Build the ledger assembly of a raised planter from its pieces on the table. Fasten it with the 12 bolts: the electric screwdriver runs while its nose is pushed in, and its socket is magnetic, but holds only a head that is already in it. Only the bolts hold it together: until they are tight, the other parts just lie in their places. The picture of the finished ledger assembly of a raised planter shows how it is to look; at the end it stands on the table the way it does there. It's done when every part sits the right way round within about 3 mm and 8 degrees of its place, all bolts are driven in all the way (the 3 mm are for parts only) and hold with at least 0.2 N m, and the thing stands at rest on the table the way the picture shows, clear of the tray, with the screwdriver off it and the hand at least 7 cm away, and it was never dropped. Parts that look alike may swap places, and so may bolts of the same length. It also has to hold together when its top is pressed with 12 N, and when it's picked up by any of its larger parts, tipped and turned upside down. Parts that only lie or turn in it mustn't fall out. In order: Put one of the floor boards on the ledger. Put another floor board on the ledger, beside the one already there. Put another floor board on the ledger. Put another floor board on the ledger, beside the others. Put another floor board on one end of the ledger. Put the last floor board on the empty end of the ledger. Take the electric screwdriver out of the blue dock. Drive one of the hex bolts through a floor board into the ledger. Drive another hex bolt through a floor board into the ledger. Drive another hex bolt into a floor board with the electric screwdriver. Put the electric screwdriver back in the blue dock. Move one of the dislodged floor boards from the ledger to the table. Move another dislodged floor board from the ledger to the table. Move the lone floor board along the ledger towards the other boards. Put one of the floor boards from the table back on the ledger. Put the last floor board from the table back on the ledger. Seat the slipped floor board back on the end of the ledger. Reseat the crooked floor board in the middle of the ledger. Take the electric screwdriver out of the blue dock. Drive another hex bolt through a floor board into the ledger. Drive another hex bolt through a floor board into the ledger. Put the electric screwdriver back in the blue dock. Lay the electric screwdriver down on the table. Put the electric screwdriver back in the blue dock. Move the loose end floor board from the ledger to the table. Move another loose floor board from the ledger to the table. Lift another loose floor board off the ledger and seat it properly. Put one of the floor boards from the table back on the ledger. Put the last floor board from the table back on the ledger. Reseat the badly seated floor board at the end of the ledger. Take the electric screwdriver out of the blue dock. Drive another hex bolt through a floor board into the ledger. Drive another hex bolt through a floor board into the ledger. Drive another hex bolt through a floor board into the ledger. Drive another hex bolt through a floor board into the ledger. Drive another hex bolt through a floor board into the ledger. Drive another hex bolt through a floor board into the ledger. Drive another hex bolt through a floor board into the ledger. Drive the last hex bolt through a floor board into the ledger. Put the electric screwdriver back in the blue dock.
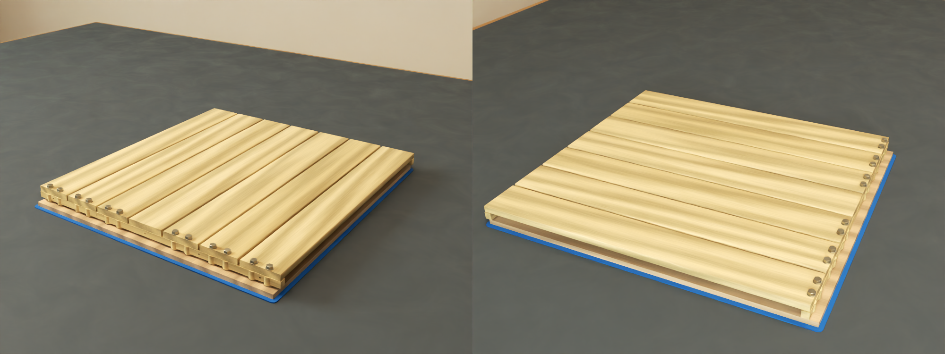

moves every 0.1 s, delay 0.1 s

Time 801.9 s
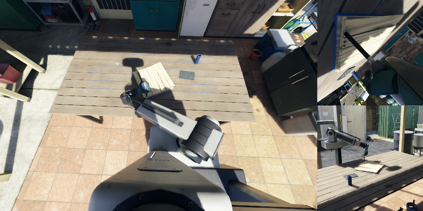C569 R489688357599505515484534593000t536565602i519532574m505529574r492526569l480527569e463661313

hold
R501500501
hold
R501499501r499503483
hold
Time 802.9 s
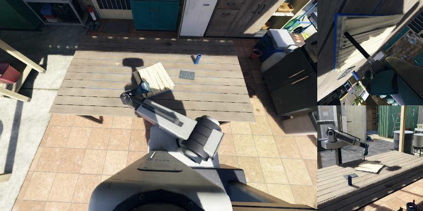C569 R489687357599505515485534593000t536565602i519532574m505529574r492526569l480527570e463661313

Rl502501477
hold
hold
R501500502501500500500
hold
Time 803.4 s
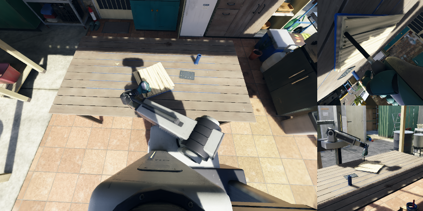C569 R489687357599505514485534593000t536565602i519532574m505529574r492526569l480527570e463661313

R501500502500501500500
hold
R501500502
R501500502501500500500
hold
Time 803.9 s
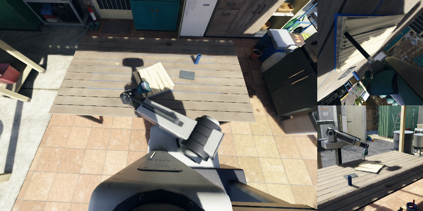C569 R489687357599505514485535592000t536565602i519532574m505529574r492526569l480527569e463661313

hold
hold
Rt499502499r499503483
hold
Rt498501500
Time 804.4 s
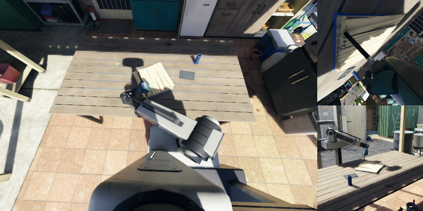C569 R485684361599505514485535593000t535566601i518532574m505529574r492525569l480527569e459658317

hold
Rl503502478
Rt498501499
R501499501
R501499500
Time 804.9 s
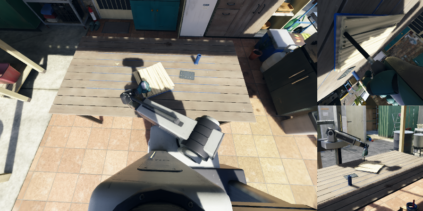C569 R485684361599505514485535593000t535565602i518532574m505529574r492525569l480527569e459658317

Rr499503484
hold
Rt498501500
Rl502501478
hold
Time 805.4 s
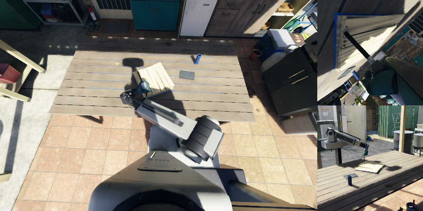C569 R489687357599504514485534593000t535565602i518532574m505529574r492526569l480527569e463661313

hold
hold
hold
hold
Rt498502499
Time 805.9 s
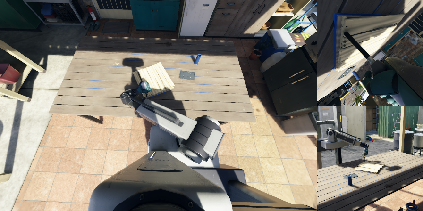C569 R489687357599504514485535593000t535565602i518532574m505529574r492526569l480527569e463661313

hold
R502500501
hold
hold
hold
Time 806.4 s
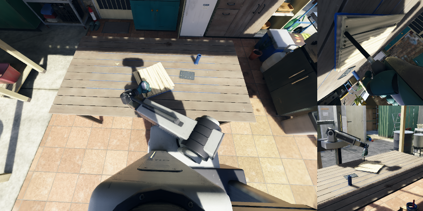C569 R489687357599505514485535593000t535565602i518532574m505529574r492526569l480527569e463661313

R501500501500500500500
Rt499502499
Rr500503485
hold
hold
